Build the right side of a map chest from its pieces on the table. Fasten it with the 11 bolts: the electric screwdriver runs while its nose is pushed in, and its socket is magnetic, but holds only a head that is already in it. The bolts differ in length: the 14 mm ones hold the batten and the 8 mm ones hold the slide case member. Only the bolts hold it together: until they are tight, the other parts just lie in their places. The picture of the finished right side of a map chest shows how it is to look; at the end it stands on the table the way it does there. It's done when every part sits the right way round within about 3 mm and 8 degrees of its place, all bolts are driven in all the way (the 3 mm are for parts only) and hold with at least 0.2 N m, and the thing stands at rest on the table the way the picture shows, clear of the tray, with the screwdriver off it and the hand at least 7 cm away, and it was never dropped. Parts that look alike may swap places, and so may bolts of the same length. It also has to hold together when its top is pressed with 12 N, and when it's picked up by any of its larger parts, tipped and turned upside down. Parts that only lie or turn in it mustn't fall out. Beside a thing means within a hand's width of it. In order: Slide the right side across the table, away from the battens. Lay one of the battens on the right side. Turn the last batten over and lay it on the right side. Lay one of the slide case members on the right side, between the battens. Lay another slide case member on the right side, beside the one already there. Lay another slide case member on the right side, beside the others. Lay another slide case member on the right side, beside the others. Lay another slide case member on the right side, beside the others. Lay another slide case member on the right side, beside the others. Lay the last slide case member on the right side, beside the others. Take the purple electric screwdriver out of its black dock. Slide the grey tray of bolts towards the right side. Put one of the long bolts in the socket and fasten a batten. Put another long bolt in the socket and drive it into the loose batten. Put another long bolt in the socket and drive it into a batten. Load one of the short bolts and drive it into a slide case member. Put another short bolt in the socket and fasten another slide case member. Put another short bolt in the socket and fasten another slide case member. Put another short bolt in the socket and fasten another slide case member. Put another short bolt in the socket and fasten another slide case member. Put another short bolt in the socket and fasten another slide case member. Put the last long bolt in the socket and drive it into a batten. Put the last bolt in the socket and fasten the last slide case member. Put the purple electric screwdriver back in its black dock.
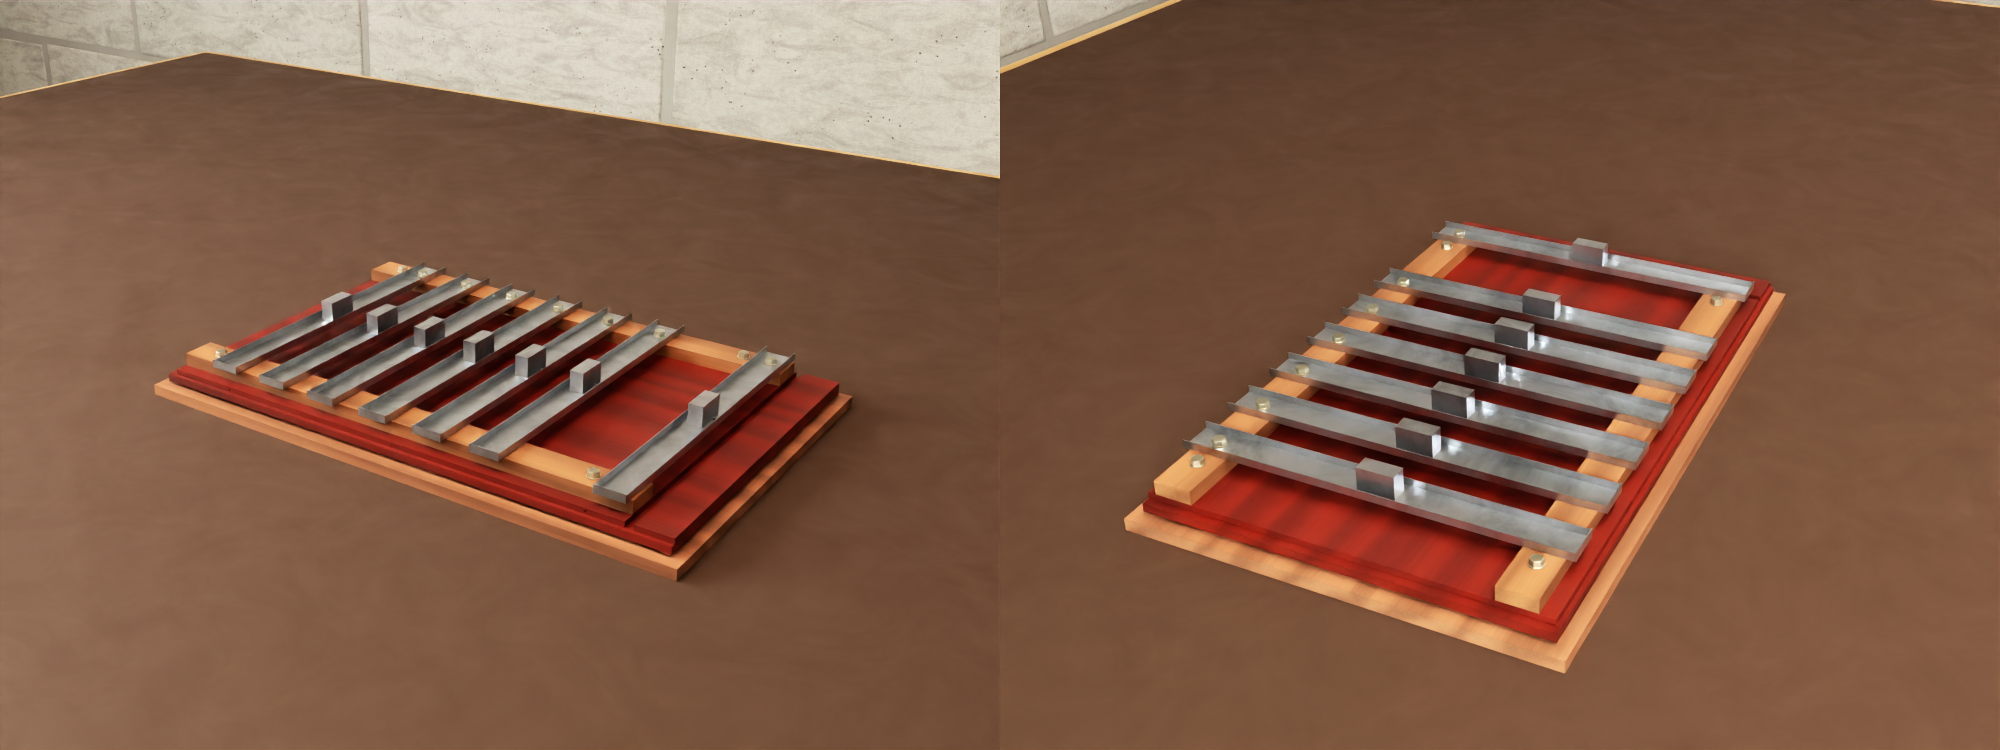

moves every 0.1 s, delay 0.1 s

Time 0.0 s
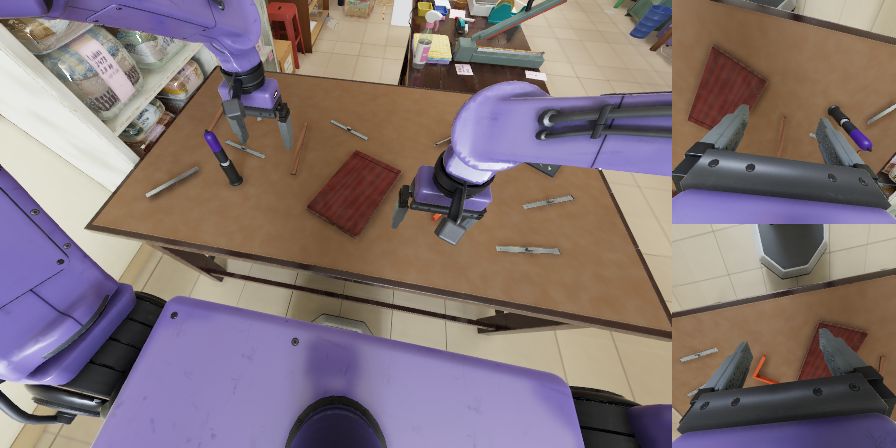C562 R541594301500600500402500519094e588504242 L461591354500600500402500519094e440503280

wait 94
R500499504500497500500
R499498511501492501500
R499496522502485502500
R499495533503478504500
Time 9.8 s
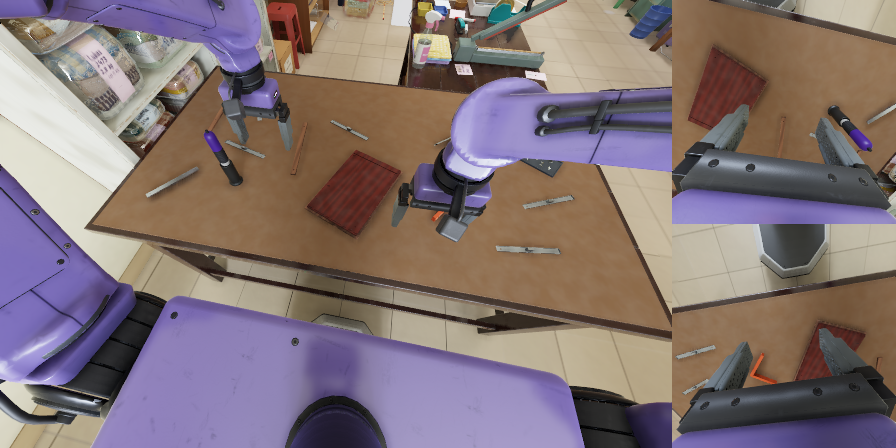C562 R541594303500600501401500514094e589504243 L461591354500600500402500519094e440503280

R501495544503471504500
R505497554504466505500
R511500563506461504500
R519505570508459504500
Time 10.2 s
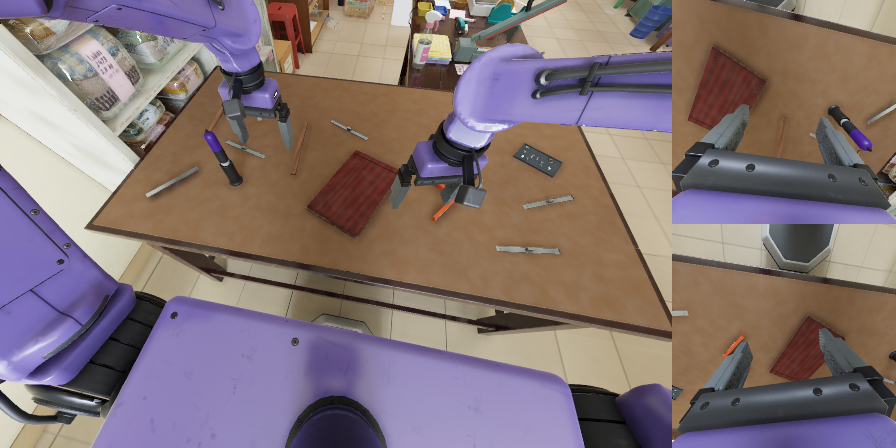C562 R541592317494600503402495482094e593509252 L461591354500600500402499519094e440503280

R530511574508458503500
R541520575508458501500
R553529572508459499500e522550539
R564540566507461497500
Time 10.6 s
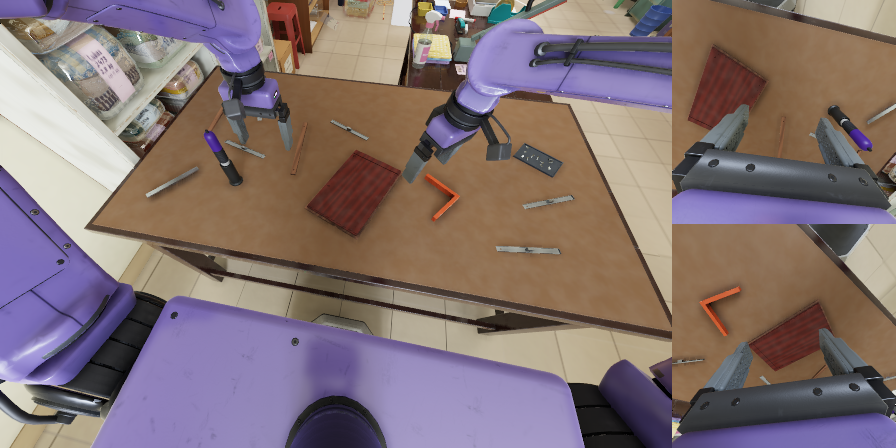C562 R551596341489599507421495439094e599520266 L461591354500600500402499519094e440503280

R574549557506463495500e522557529
R581556545504466494500
R583559533502469493500e518554517
R581559520500473492500
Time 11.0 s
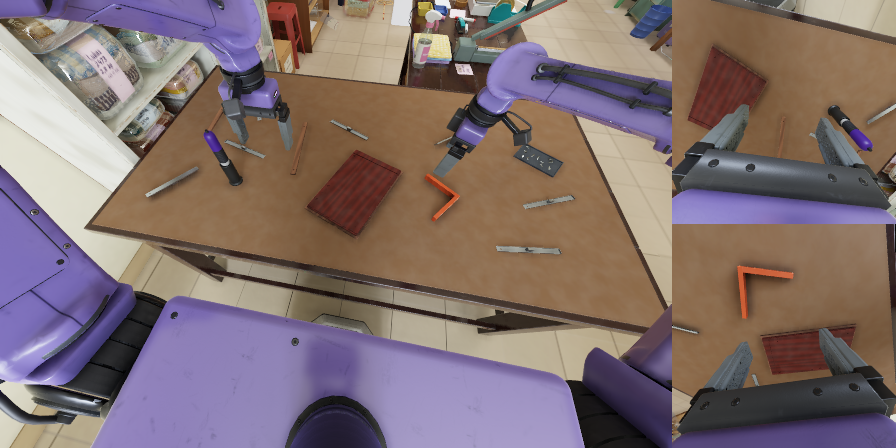C562 R574611359490599507452501412094e605538276 L461591354500600500402500519094e440503279

R575557510498477492500e513544508
R566550502497481492500
R554541497496485494500
R539529495497490495500e506521501
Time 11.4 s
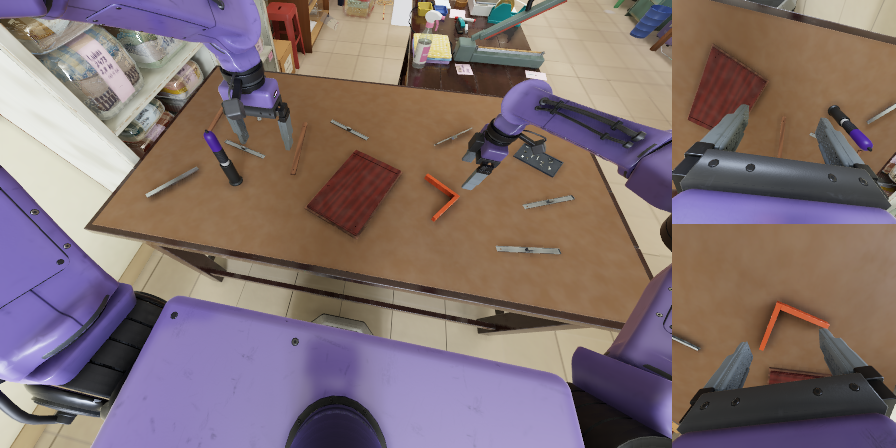C562 R597629362496600503476502403094e610553280 L461591354500600500402500519094e440503279

R523517496498494497500
hold
R504503499
hold
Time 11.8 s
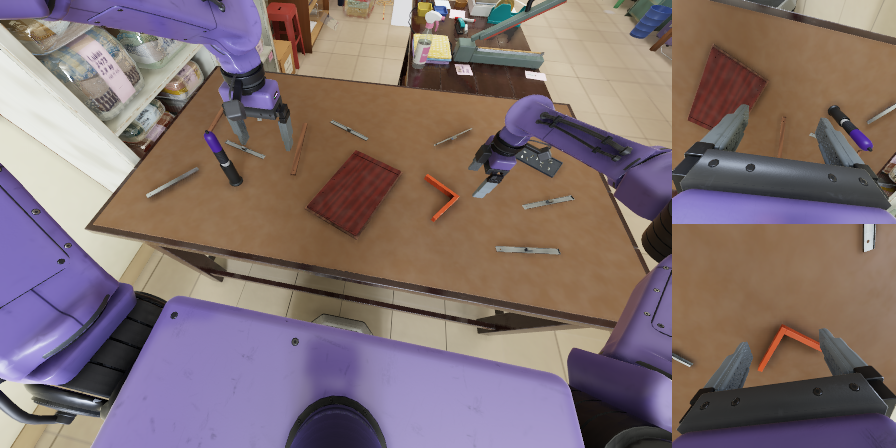C562 R605636361499600500484500401094e611559280 L461592354500600500402499519094e440503280

hold
R500500500
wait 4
L502500500500502500500
L509502500499507502500
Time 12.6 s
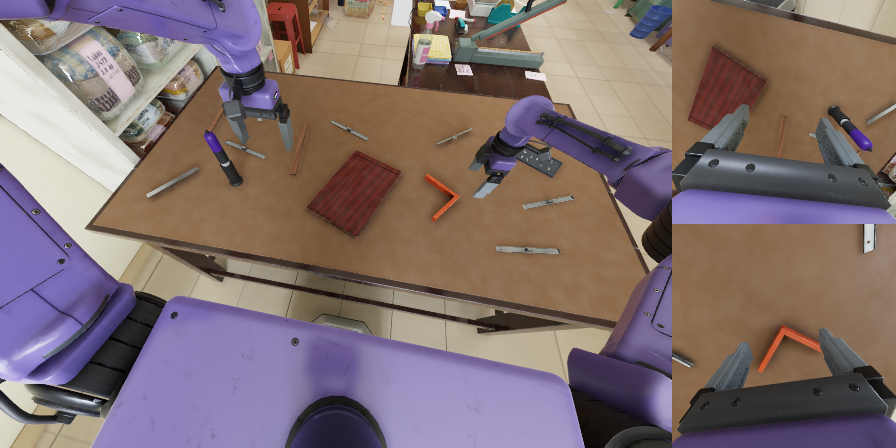C562 R606636361500600500483500401094e611559280 L461592354500600500402500519094e440503280

L520505500497514504500e505507512
L533509500496524506500
L546512499495533507500e509516527
L559513498494540507500e512519533
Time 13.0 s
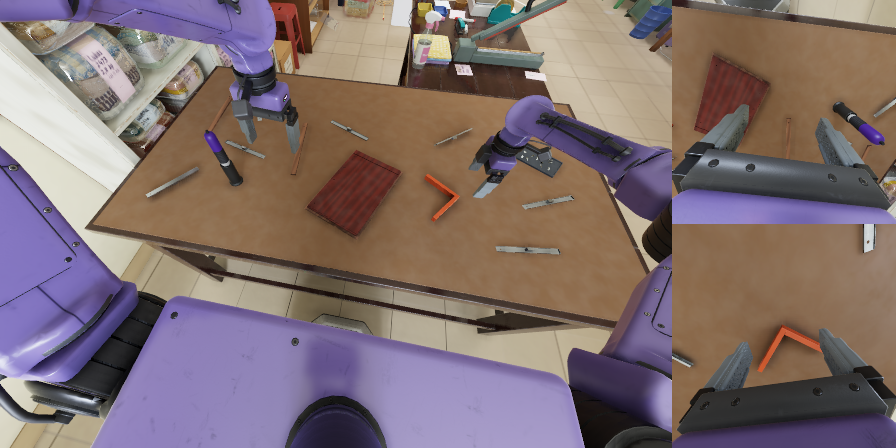C562 R606636361500600500484500401094e611559280 L467593354496600498405497531094e441505283

L569513496494546506500e513524538
L576511494494550504500e516529541
L581508493495551502500e517533541
L582504492496550499500e516537540
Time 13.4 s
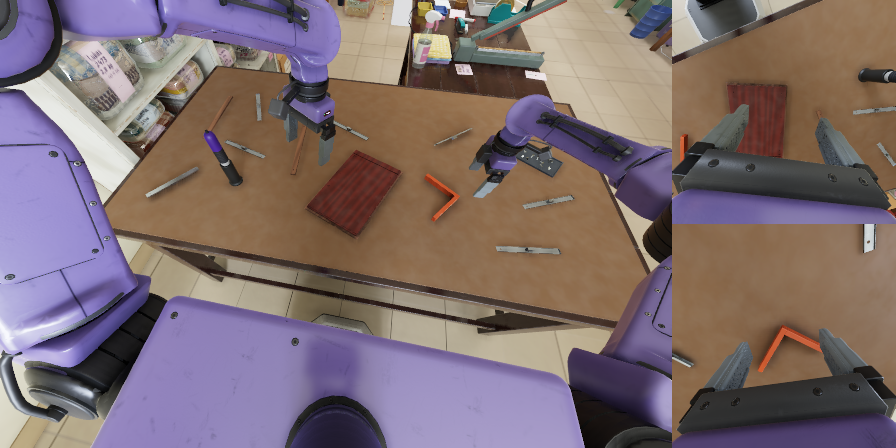C562 R606635361500600500483500401094e611558280 L487597353486599495431494572094e446511294

L579498492497547496500e515539537
L572493494498543493500e513540534
L563489497499537491500e511540529
L552487501500530491500e509537525
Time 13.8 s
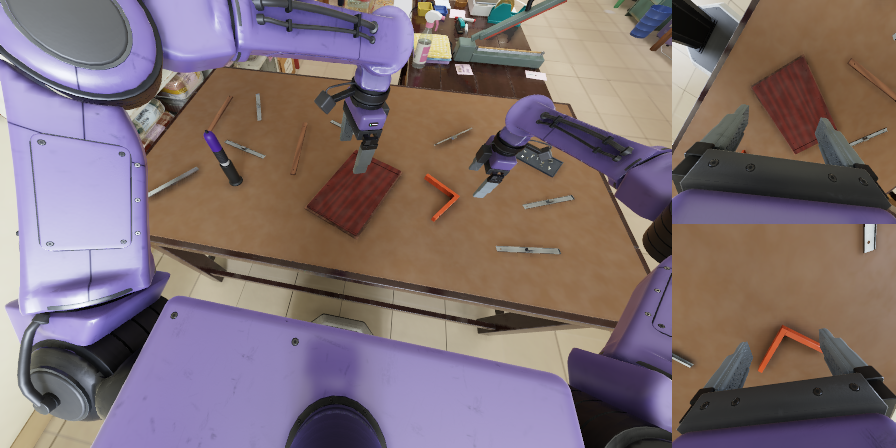C562 R605636361500600500483500401094e611558280 L513597350486599498478499598094e451524306

L540488504500524491500e507534521
L529489505500518492500e505528516
L520492505500513493500
L512494504e502515507
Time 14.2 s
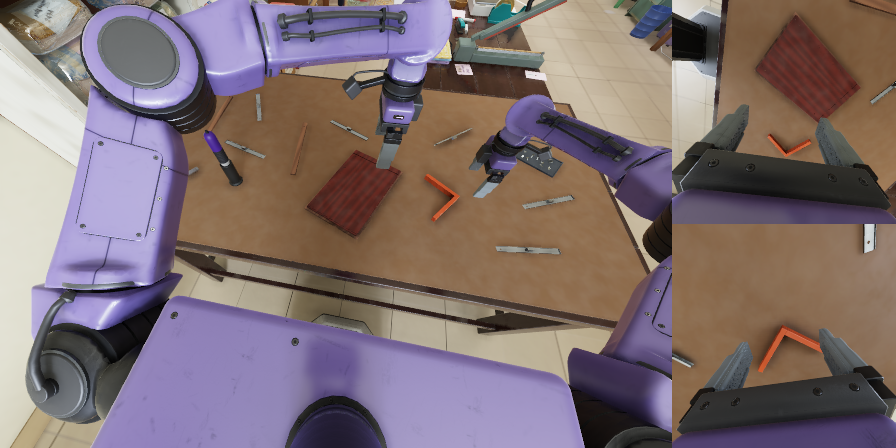C562 R605636361500600500483500401094e611559280 L528593351496600501509500600094e454535314

hold
L502499501500501499500
hold
L500500500
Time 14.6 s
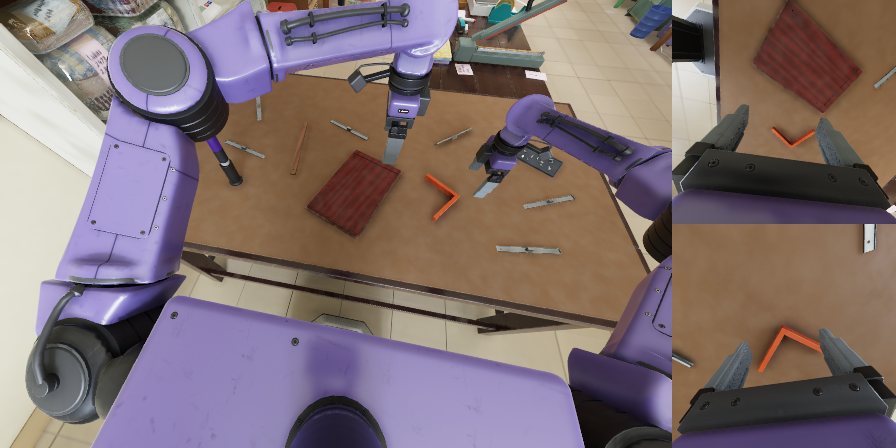C562 R606635361500600500483500401094e611558280 L531591352499600501515499599094e455538315

hold
hold
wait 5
L500500500500500500466
L500505500
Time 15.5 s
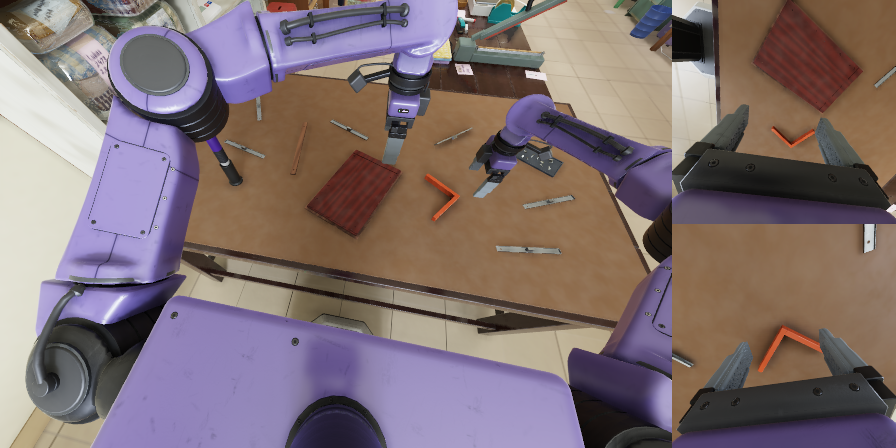C562 R606635361500600500483500401094e611558280 L531591352500600501515499599088e455538315

L499511500
L499521500
L499530500
L500543499
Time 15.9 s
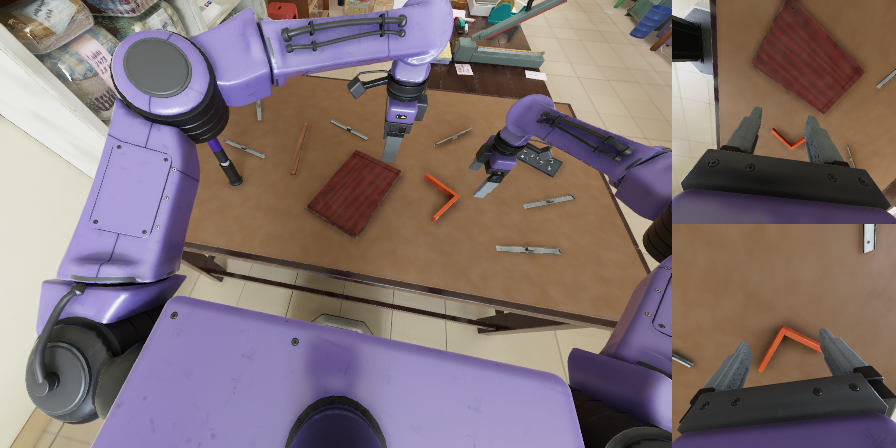C562 R606635361500600500483500401094e611558280 L531595352499600501515499599060e455539316

L501554499e498523510
L501561499
L501562500
L499562500e500530509
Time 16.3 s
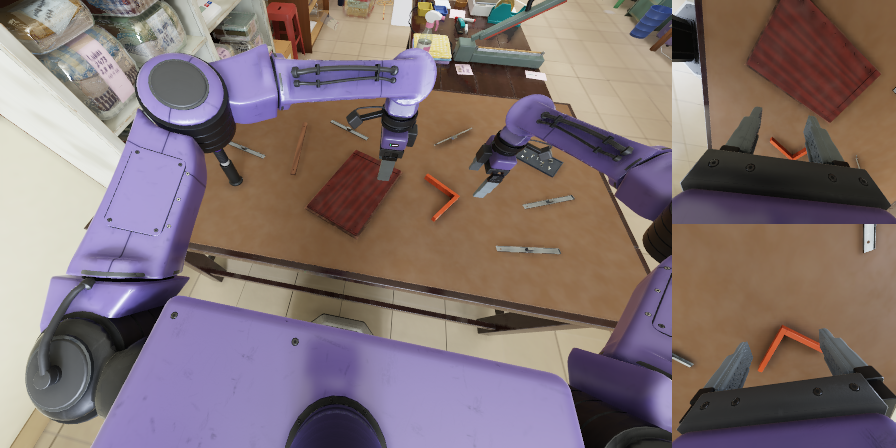C562 R606635361500600500483500401094e611558280 L531613352499600500515500599060e454546319

L498561499500501499500
L499556499
L500549499
L501537499
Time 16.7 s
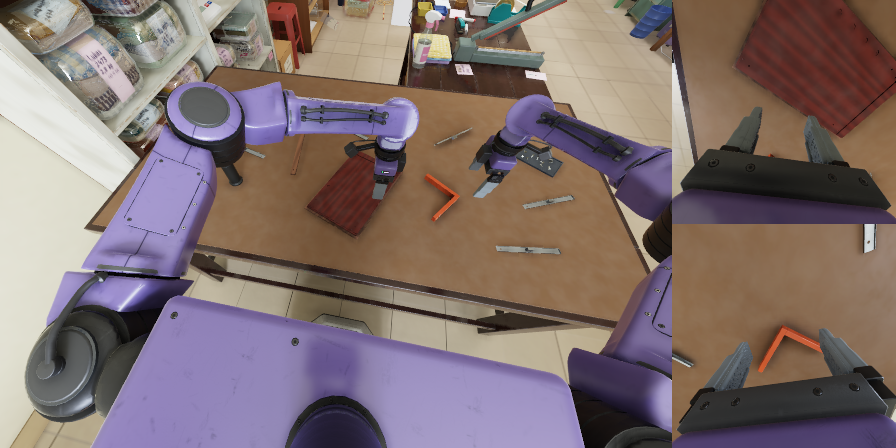C562 R606635361500600500483500401094e611558280 L531632352500600500516500599060e455555321

L501527500500500500500
L501515500
hold
hold
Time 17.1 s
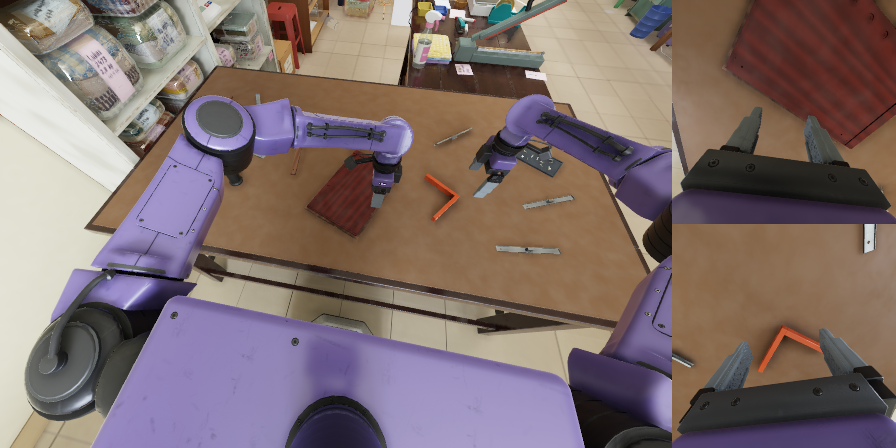C562 R606635361500600500483500401094e611558280 L531641351500600500516500599060e456560322

hold
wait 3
R498500502500499500500 L498500501 B500500507
R490500507500498500500 L491500502500498500500 B500500521
R477499517500495500500 L479500505500495500500e481498503 B500500540
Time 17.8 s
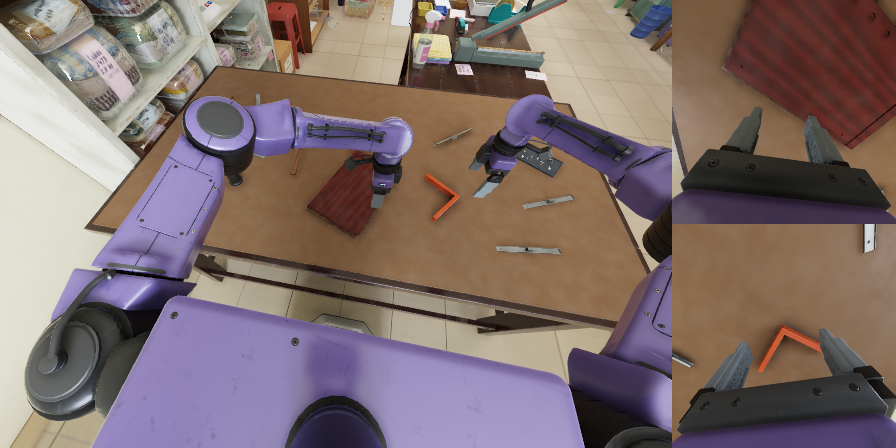C562 R605635361500600500484500401094e611559280 L531641352500600500516500599060e456560322

R462499526500493499500 L466500508500493500500 B500500556
R454499530500491499500 L459500509500492500500 B500500566
R457499527500492499500 L462500507500492500500 B500500571
R468499519501494500500 L472499503500494500500 B500500569
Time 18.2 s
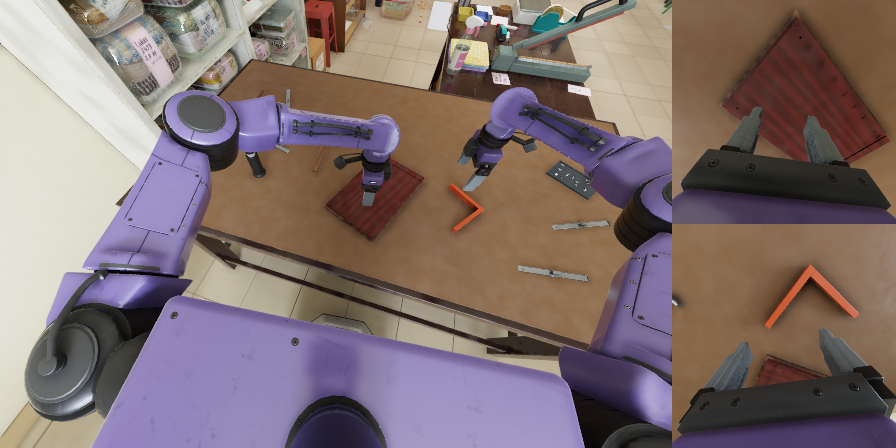C562 R596635368500600500490500400094e603560286 L523641353500600501510500599060e449558323

R485499509501497500500 L486499500 B500500562
R502500498501500500500 L501499498500500500500e499503501 B500500550
R519500489500503500500 L516500497500503500500 B500500535
R533500480500506500500 L529500495500506500500 B500500517
